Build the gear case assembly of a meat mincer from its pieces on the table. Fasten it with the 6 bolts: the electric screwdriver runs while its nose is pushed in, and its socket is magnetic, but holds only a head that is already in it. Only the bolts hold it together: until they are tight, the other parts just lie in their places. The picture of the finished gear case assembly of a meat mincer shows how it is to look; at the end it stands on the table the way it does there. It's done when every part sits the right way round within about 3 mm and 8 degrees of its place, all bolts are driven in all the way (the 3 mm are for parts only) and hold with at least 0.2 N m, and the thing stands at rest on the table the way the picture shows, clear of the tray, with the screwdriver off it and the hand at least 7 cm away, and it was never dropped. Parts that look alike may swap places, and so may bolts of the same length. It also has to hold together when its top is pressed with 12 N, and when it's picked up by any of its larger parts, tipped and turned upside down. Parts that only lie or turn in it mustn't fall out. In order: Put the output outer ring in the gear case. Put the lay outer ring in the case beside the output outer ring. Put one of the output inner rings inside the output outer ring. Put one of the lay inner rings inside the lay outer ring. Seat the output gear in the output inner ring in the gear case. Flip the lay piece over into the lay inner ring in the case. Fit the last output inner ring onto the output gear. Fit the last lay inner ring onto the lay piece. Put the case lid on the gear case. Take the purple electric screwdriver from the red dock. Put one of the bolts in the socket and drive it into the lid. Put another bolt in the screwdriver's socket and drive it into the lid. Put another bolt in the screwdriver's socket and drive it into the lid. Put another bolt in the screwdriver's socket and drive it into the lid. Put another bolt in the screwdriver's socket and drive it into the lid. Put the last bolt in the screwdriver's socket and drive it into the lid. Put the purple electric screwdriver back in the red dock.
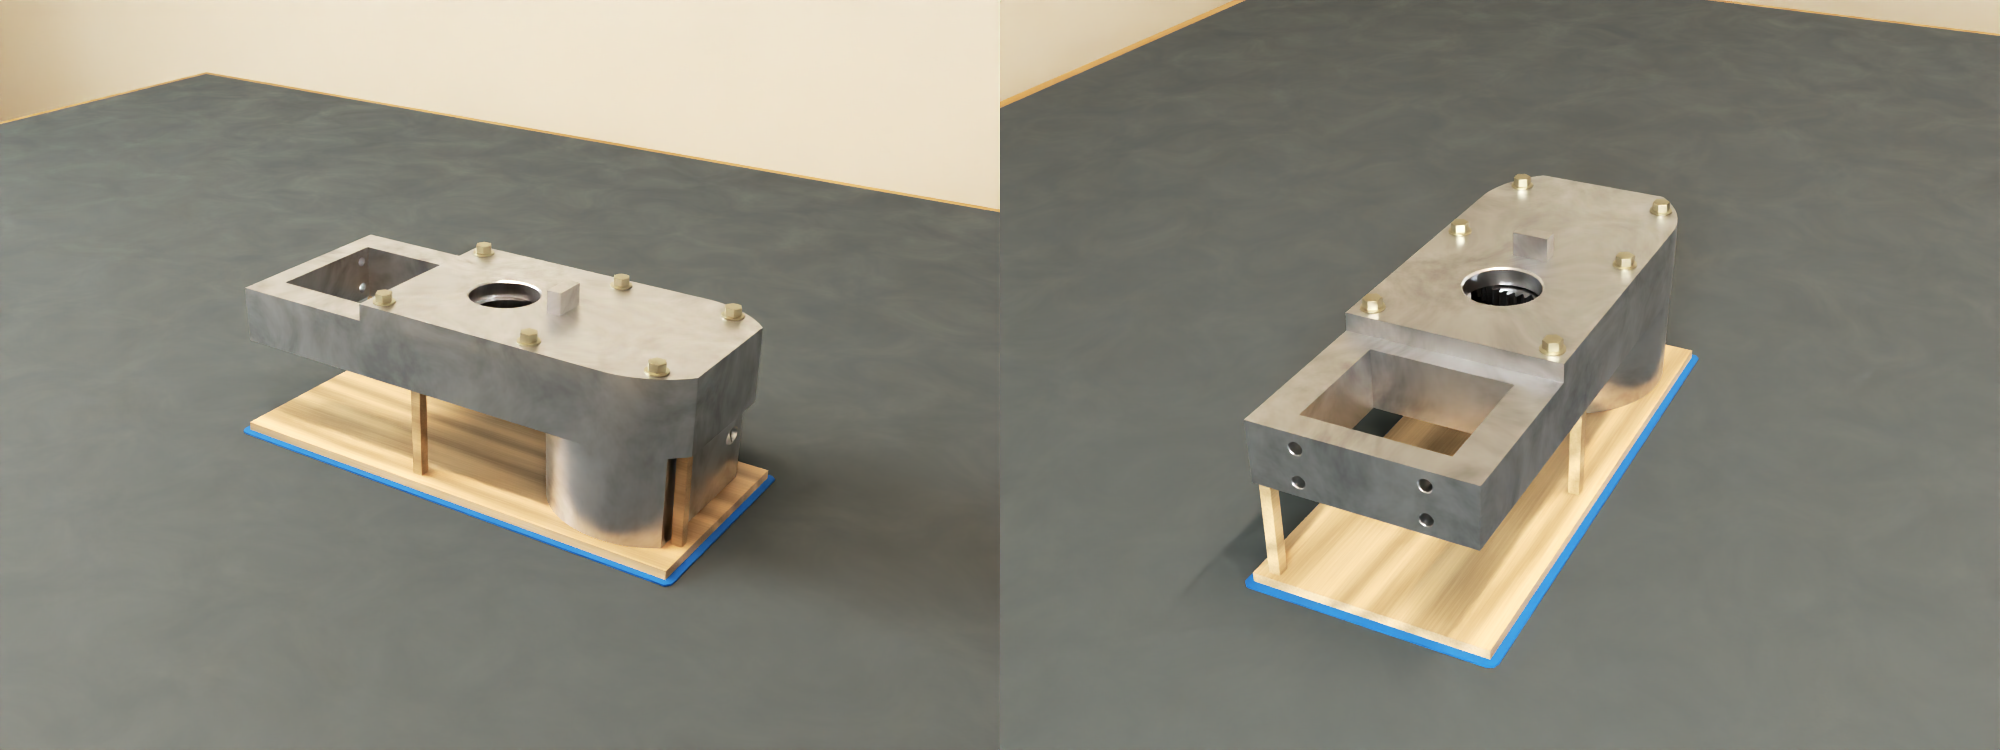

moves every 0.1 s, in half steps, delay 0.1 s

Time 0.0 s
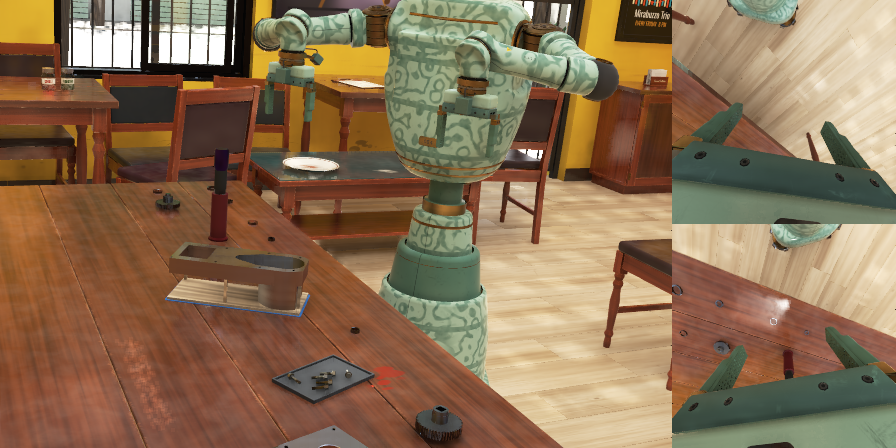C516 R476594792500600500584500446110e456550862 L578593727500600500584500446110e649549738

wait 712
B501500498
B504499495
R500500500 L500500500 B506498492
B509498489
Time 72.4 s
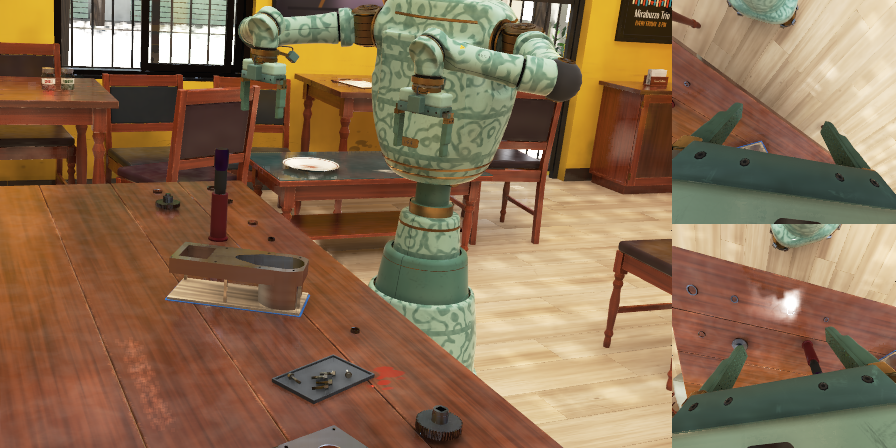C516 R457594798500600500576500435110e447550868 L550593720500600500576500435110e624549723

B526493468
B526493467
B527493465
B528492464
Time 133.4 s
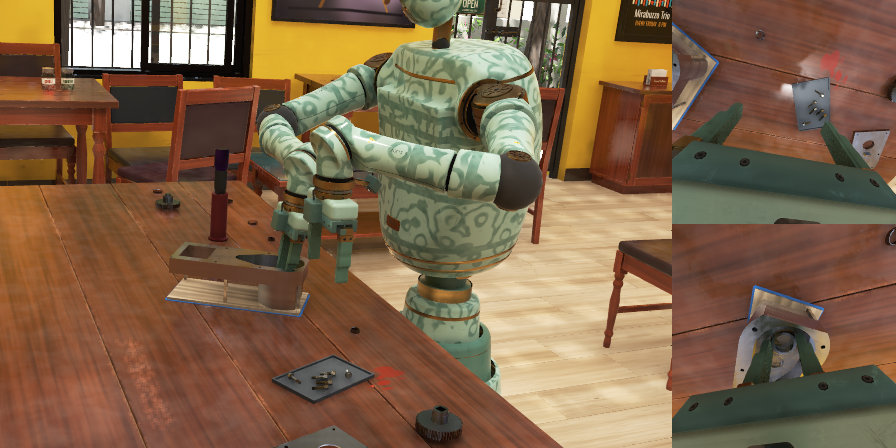C516 R485648657487599494541500409033e473588730 L505624600500600500540500408110e575575585

R503502501
hold
R501500502
hold
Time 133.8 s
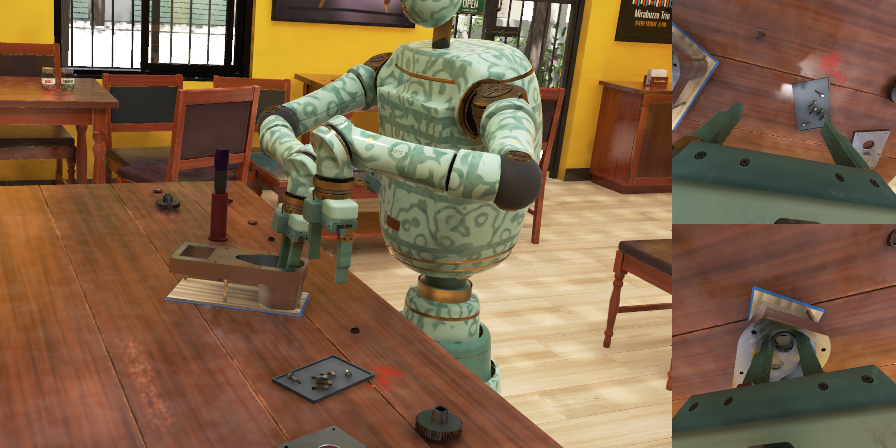C516 R485649657487599494541500409033e473589730 L505624600500600500540500408110e575575585

R500498504
R499498503499500498500
R501500502501500497500
R503500501503500494500
R503500501505500493500
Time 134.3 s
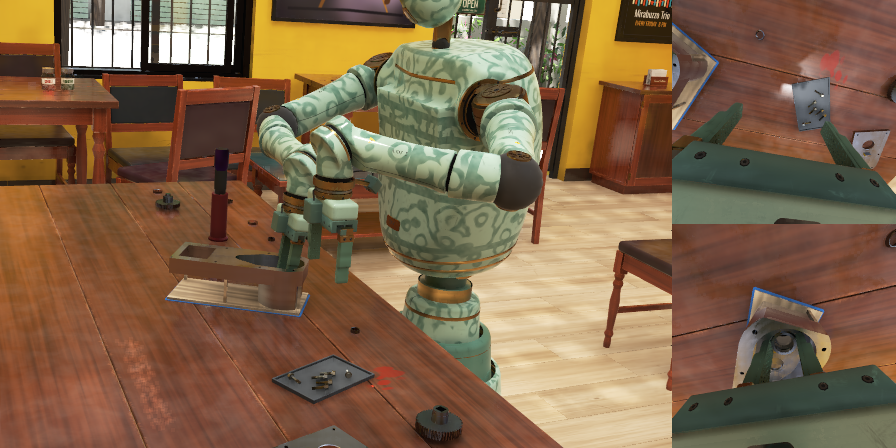C516 R485649658489599494541499409033e473589731 L505624600500600500540500408110e575575585

R502500499504500491500
R500500500504500491500
R500500500503500489500
R500500500503500489500
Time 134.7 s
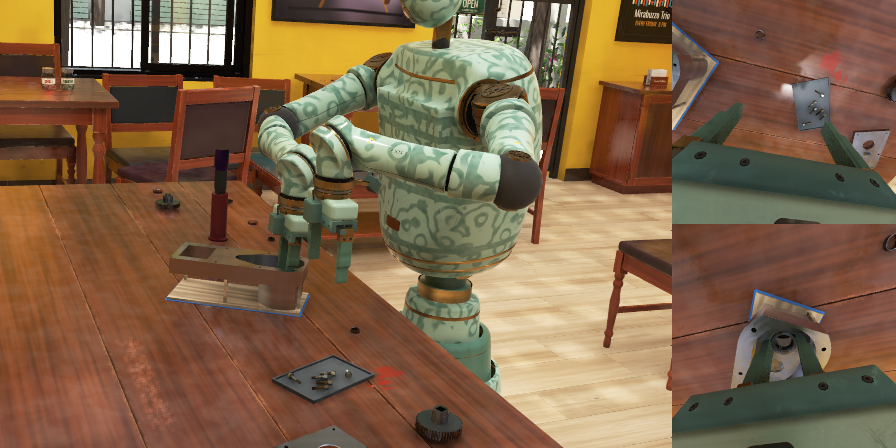C516 R485649657495600497541500409033e474589729 L505624600500600500540500408110e575575585

hold
hold
R501500502500500500500
hold
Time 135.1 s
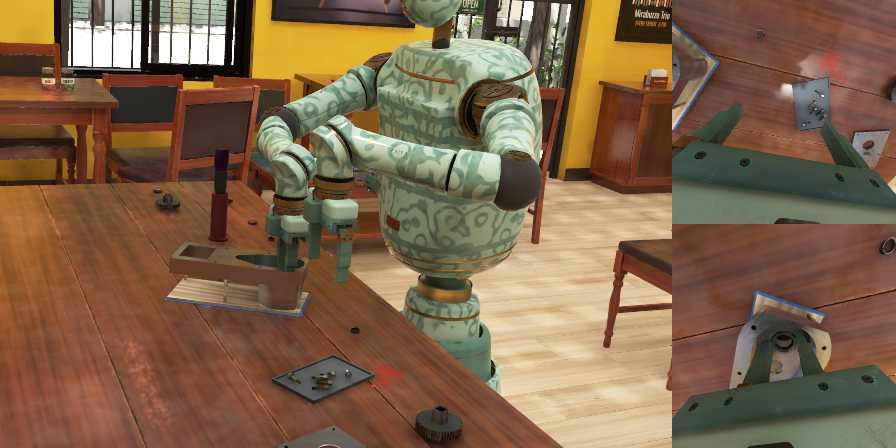C516 R485649657500600499541499409033e474589729 L505624600500600500540500408110e575575585

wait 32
R500498500
hold
R500498500500500500514
R501498502500500500511
hold
hold
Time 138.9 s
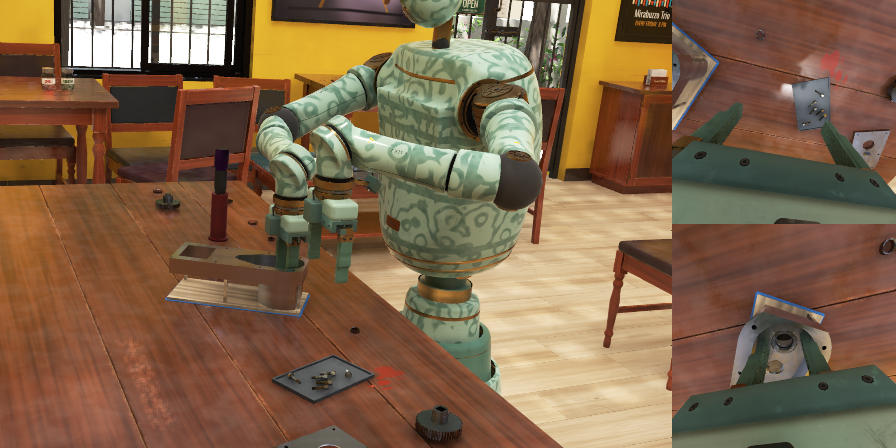C516 R485649658500600499541499409044e474589729 L505624600500600500540500408110e575575585

R500498500
R500494500
R500488500
R500488500
hold
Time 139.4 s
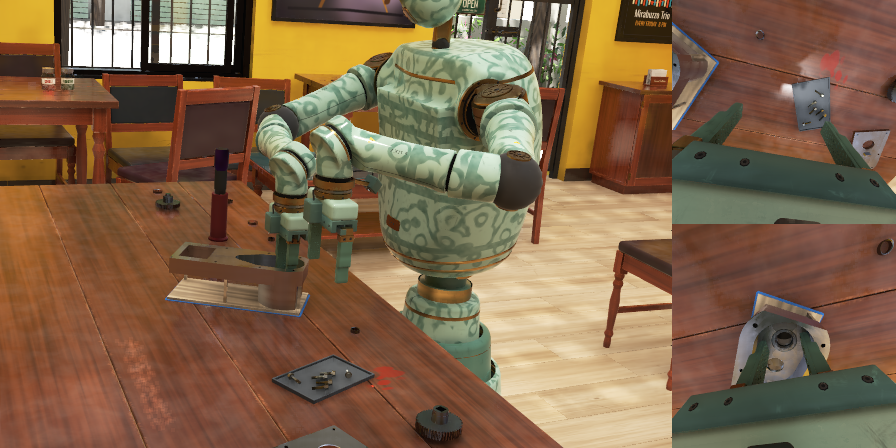C516 R485647657500600499541499409044e474588729 L505624600500600500540500408110e575575585

hold
R501500502500500500472
hold
hold
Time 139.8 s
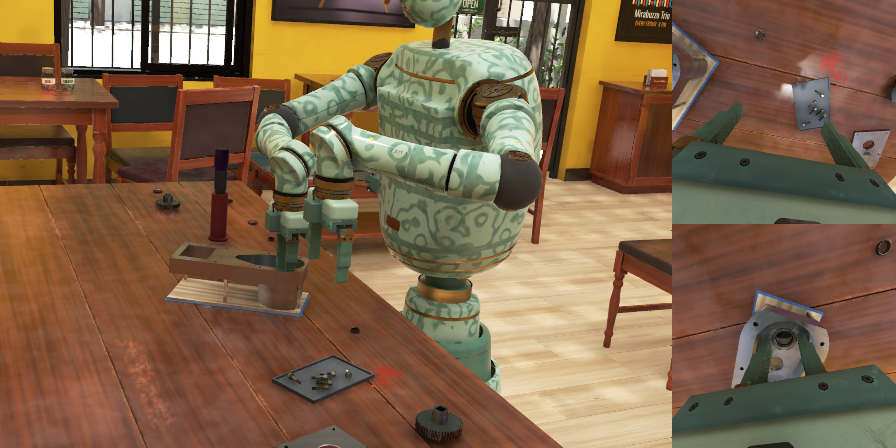C516 R485647657500600499541499409021e473588729 L505624600500600500540500408110e575575585

hold
hold
R500502500
R502504499
R503506501
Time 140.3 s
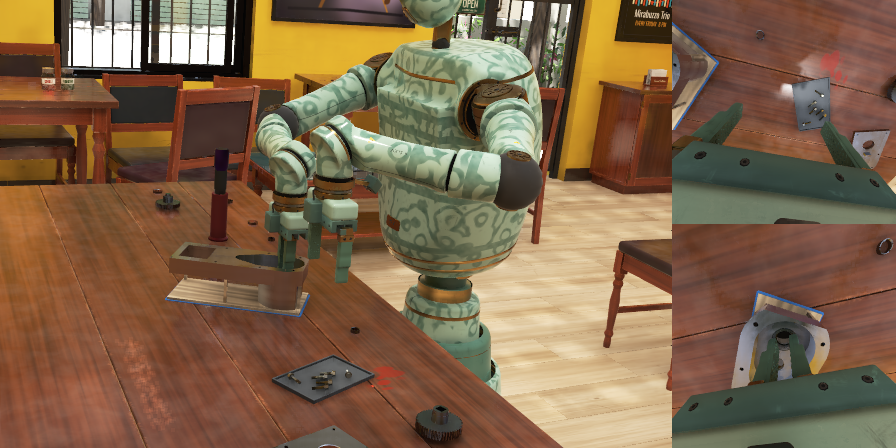C516 R485648657500600499541499409016e473588729 L505624600500600500540500408110e575575585

R501506502
R498506501
R500506500
hold
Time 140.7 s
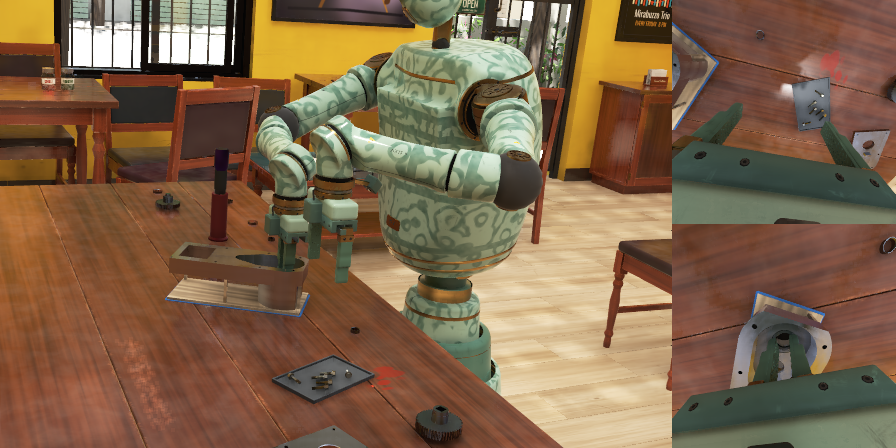C516 R485649657500600499541499409016e474589729 L505624600500600500540500408110e575575585

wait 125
R503496501
R503486501
R500470500
R500456500e493480499
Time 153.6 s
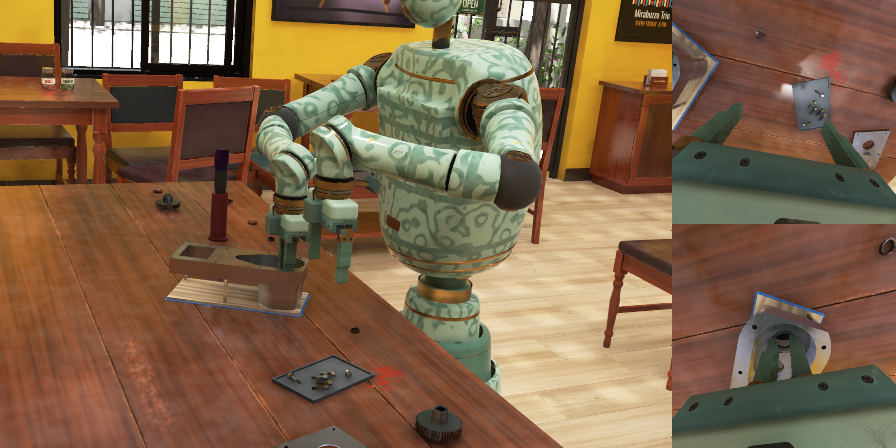C516 R485648657500600499541499409016e474588729 L505624600500600500540500408110e575575585

R500444504
R499434510
R494432526
R489432542502498499535
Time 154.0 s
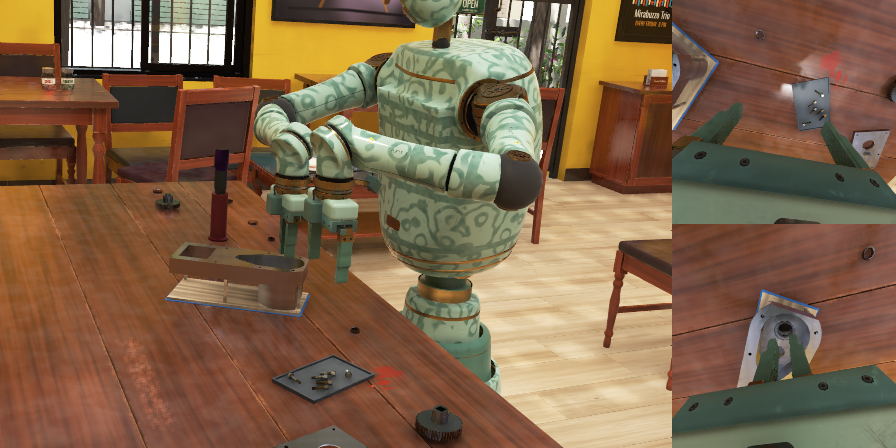C516 R485637658500600499541499409016e471582730 L505624600500600500540500408110e575575585

R482436564
R478442580
R475456593e461472583
R474466598
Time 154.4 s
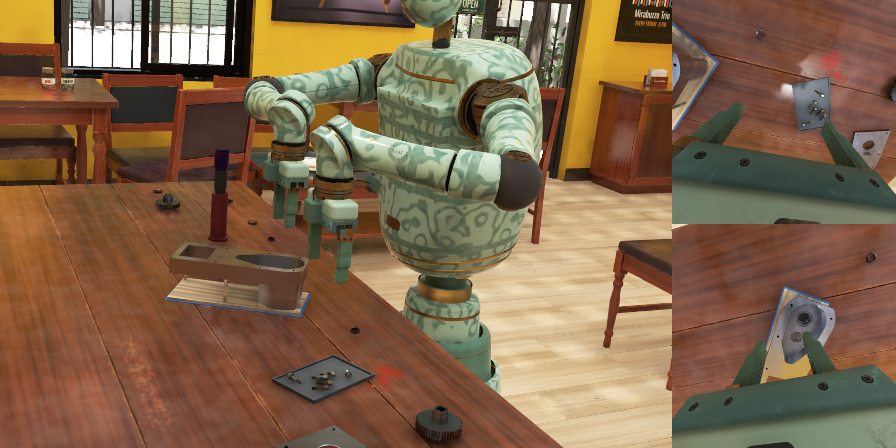C516 R481624670500600499541499409051e463573741 L505624600500600500540500408110e575575585

R473472601
R474478603e479484600
R473482606
R472486608
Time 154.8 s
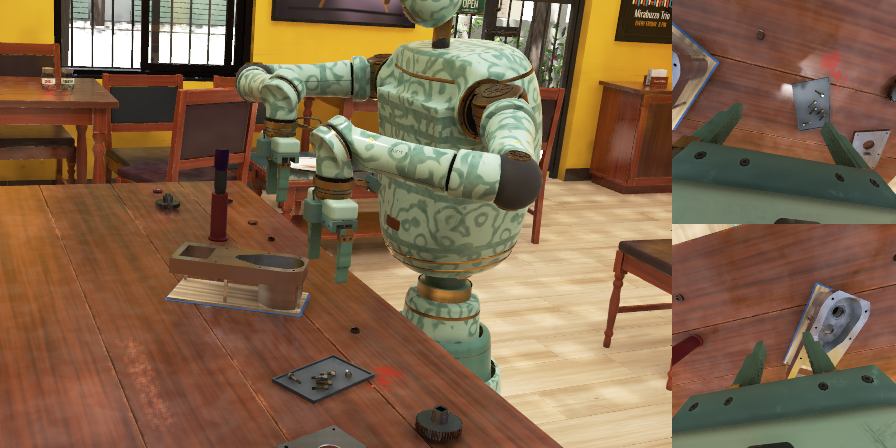C516 R476617691500600499541499409051e456569761 L505624600500600500540500408110e575575585

R471488611e502496613
R473492610
R473496610
R472498608
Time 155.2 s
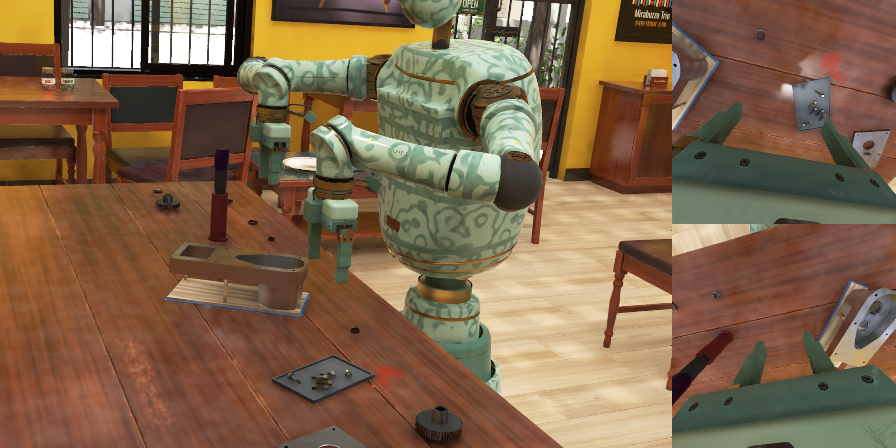C516 R470615714500600499541499409051e456568785 L505624600500600500540500408110e575576585

R470502609
R470502609
R471504611
R472506608
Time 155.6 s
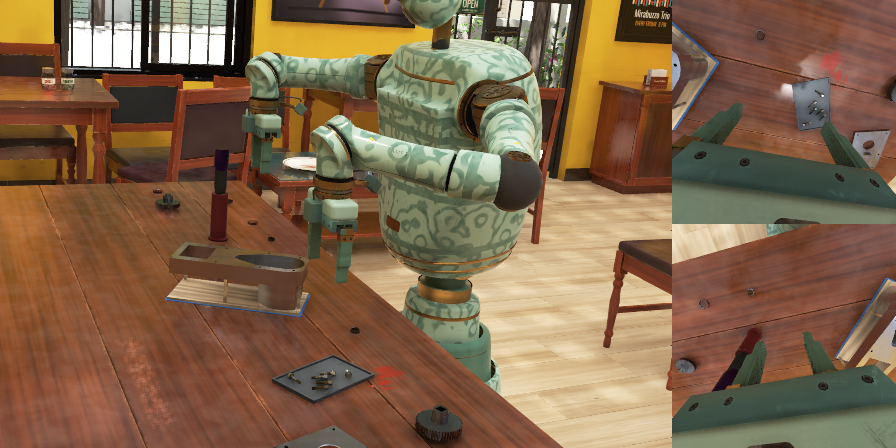C516 R463615736500600499541499409051e465567809 L505624600500600500540500408110e575575585

R472510608
R472512608
R470514609
R470514607
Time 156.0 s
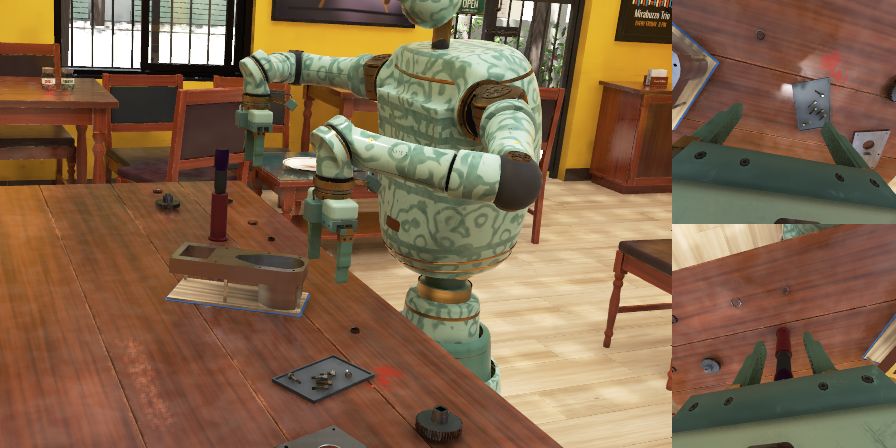C516 R457616759501600499541499409051e479566828 L505624600500600500540500408110e575575585

R471516607
R473518606
R473522606
R475526605
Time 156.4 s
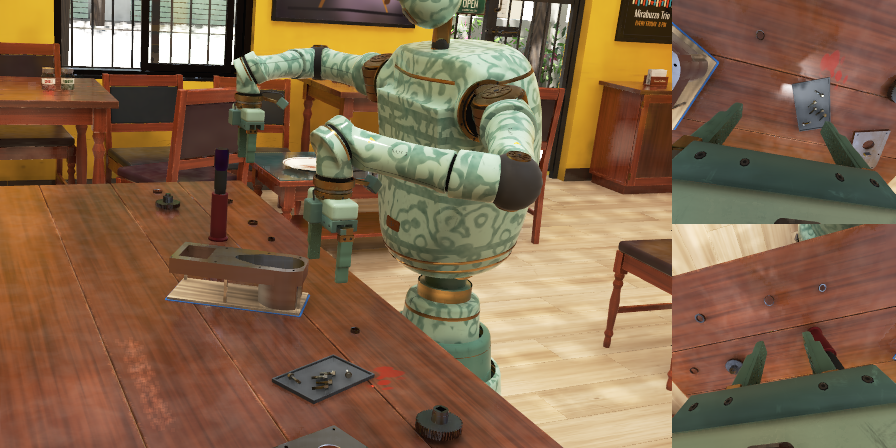C516 R451620781501600499542499409051e494563840 L505624600500600500540500408110e575575585

R476528602
R475530600
R475536597
R476542595
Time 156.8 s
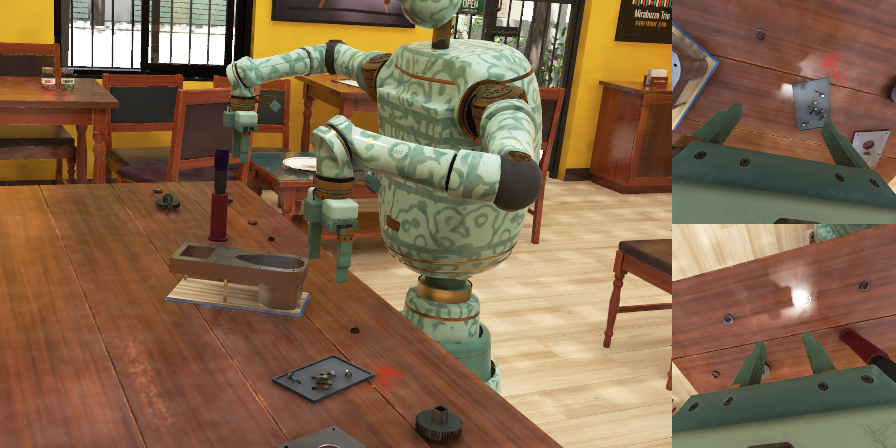C516 R445626803501600500541499409051e504559844 L505624600500600500540500408110e575575585

R476550590
R476556586
R478566578
R482574567
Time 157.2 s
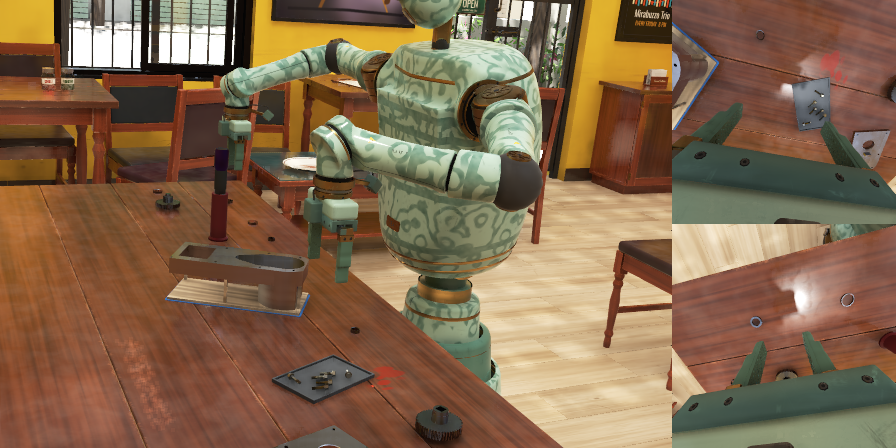C516 R440636822501600499541499409051e505559845 L505624600500600500540500408110e575575585

R486578551
R490572535
R494554522
R497534511
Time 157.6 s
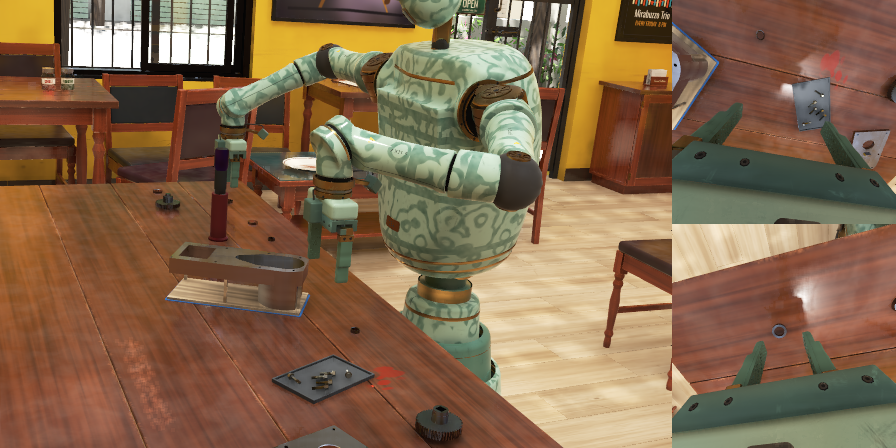C516 R437652834501600500542499409051e500563843 L505624600500600500540500408110e575575585

R498516501
hold
hold
hold
